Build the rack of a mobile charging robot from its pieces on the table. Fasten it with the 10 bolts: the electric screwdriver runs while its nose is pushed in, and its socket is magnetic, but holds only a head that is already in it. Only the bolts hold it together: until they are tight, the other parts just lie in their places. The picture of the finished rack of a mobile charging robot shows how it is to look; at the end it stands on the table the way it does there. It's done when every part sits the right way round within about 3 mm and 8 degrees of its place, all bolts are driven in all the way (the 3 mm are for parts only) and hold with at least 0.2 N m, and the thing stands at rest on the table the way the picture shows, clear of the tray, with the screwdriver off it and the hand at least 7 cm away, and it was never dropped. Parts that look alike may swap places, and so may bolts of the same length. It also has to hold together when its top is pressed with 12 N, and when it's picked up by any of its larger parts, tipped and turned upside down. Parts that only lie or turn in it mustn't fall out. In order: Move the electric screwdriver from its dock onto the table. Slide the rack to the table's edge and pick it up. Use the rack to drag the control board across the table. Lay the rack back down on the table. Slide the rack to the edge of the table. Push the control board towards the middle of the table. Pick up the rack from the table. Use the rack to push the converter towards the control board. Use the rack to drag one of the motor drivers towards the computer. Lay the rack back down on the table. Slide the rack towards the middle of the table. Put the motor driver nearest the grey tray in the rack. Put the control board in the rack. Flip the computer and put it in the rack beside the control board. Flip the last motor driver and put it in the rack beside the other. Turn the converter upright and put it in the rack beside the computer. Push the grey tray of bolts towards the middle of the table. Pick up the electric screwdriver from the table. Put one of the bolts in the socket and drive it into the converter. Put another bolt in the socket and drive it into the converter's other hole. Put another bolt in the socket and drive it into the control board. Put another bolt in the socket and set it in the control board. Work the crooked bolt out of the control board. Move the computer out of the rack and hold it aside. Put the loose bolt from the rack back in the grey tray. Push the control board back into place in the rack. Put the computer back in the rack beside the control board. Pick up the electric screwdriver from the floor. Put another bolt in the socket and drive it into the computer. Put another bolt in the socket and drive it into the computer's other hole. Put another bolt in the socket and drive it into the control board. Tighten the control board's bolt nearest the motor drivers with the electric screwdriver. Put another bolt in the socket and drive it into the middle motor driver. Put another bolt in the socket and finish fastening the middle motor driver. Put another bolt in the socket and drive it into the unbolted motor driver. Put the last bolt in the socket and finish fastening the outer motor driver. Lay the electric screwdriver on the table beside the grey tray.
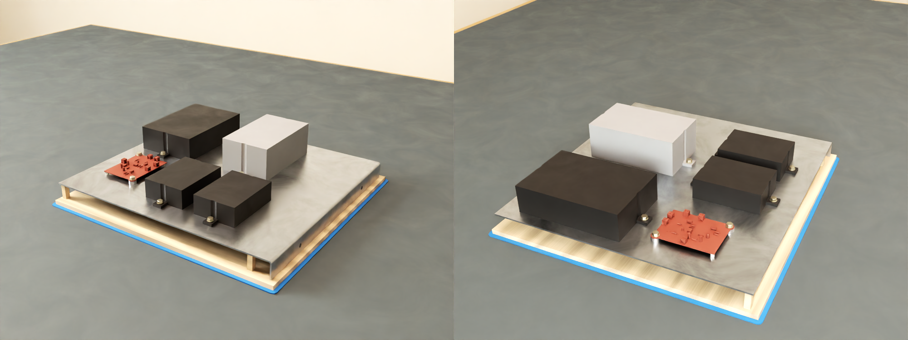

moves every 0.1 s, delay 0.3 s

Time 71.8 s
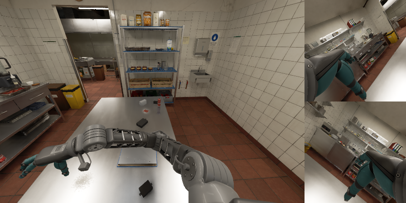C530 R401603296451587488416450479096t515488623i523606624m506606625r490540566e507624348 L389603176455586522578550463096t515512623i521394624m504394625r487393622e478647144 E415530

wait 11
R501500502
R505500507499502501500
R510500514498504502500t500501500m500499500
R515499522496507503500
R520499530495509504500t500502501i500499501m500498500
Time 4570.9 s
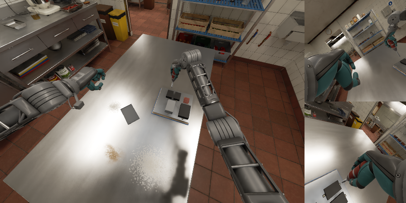C558 R538626384501600495480505598027t515524624i524565625m506567625r490543556e570599279 L440591337517586547471550419004t518467607i518439608m506457574r490460566e361570230 E500558

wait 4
Rt503529490
hold
Ri497488496
hold
hold
hold
Rt502529490
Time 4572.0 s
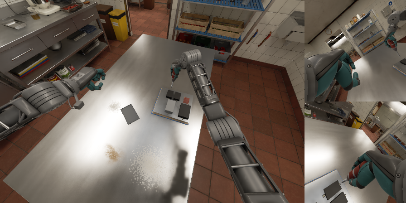C558 R538626384501600495480505598027t515524624i524566625m506567625r490543556e570599279 L440591337517586547471550419004t518467607i518439608m506457574r490460566e361570230 E500558

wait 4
Rt501529490
hold
Ri499488496
hold
hold
hold
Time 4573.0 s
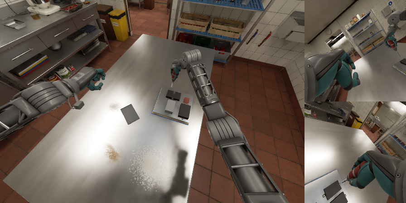C558 R538626384501600495480505598027t515524624i523566625m506567625r490543556e570599279 L440591337517586547471550419004t518467607i518439608m506457574r490460566e361570230 E500558

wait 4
R500499499
R496498491500499500500
R492498480
R485498467500498500500e520522486
R480498456500497500500
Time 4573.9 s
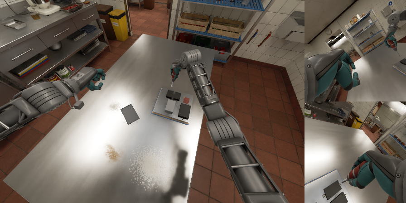C558 R538626383501600495480505598027t515524624i524565625m506567625r490543556e570599279 L440591337517586547471550419004t518467607i518439608m506457574r490460566e361570230 E500558

R478498451500496500500
R477498450499495501500e513523481
R477498450499496501500
R478498450499496501500
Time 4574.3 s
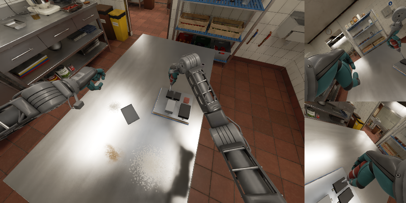C558 R533626371501600496478505597027t515524624i524565625m506567625r490543556e576608274 L440591337517586547471550419004t518467607i518439608m506457574r490460566e361570230 E500558

R478500449499496501500
R478500448499496500500
R478503448499497500500
R478507450499497500500
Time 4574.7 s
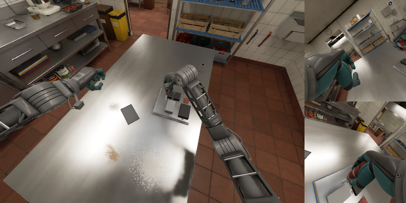C558 R524626351500600496472504596027t515524624i524565625m506567625r490543556e581618266 L440591337517586547471550419004t518467607i518439608m506457574r490460566e361570229 E500558

R478512451499496501500
R478514452500496500500
R478516456501497497500
R476517463502498493500
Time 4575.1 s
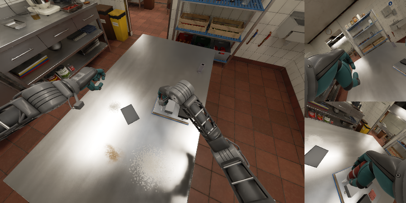C558 R515627329500600496468504595027t515524624i524565625m506567625r490543556e582625258 L440591337517586547471550419004t518467607i518439608m506457574r490460566e361570229 E500558

R475518473504499488500
R475519479506499483500
R475519483507499482500
R475519485507500482500
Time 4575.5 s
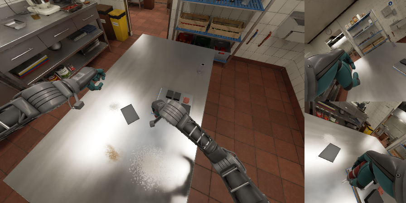C558 R506634311504600498464504593027t515524624i524565625m506567625r490543556e581631252 L440591337517586547471550419004t518467607i518439608m506457574r490460566e361570230 E500558

R478518487506500484500
R482516490506500486500
R486515494504500489500
R489513496503500491500
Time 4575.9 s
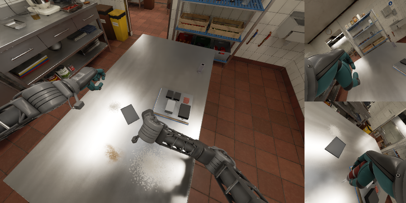C558 R497642304528596507464504593027t515524624i524565625m506567625r490543556e572631255 L440591337517586547471550419004t518467607i518439608m506457574r490460566e361570230 E500558

R494507498502500494500
R497502499
hold
R500499500
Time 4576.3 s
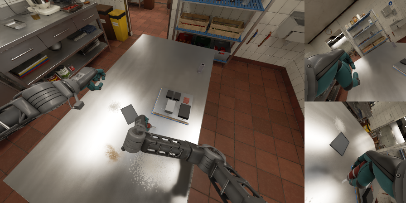C558 R491649301544589513465504594027t515524624i524565625m506567625r490543556e564630256 L440591337517586547471550419004t518467607i518439608m506457574r490460566e361570230 E500558

hold
hold
hold
hold
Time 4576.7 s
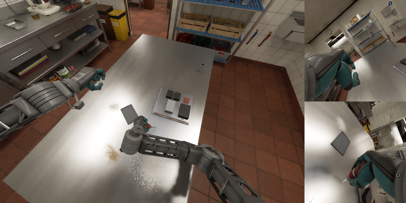C558 R491649300546588514465504594027t515524624i524565625m506567625r490543556e563630257 L440591337517586547471550419004t518467607i518439608m506457574r490460566e361570230 E500558

hold
hold
hold
hold
hold
hold
hold
hold
hold
hold
hold
Rt502529490
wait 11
R500500500
R500502500
R500503501
R500503501
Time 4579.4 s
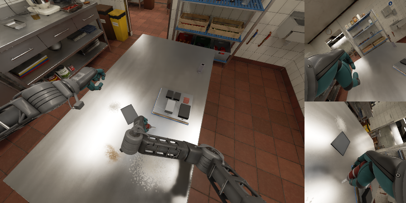C558 R491649300546588514465504594027t515524624i524565625m506567625r490543556e563630257 L440591337517586547471550419004t518467607i518439608m506457574r490460566e361570230 E500558

R500503500t501529490
R500503500
R500503500
R500499500
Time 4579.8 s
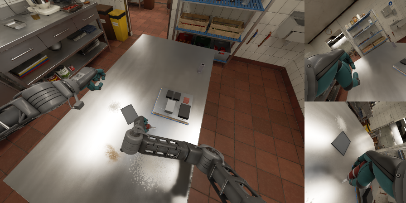C558 R491651301546588514465504594027t515524624i524565625m506567625r490543556e564630256 L440591337517586547471550419004t518467607i518439608m506457574r490460566e361570230 E500558

hold
hold
hold
hold
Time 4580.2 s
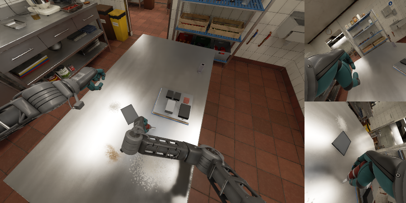C558 R491651300546588514465504594027t515524624i524565625m506567625r490543556e564631256 L440591337517586547471550419004t518467607i518439608m506457574r490460566e361570229 E500558

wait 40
Rt502530490
hold
hold
hold
hold
hold
hold
Rt501527491i498490497m500485493
R498500499500499501500t501522493i498493498m500487494
R496501498501499502500t501519495i498494499m500489496
R496502498t500517496i498495499m500490496
R495503497501499502500t501514497i499497499m500491497
R495504497t501514497
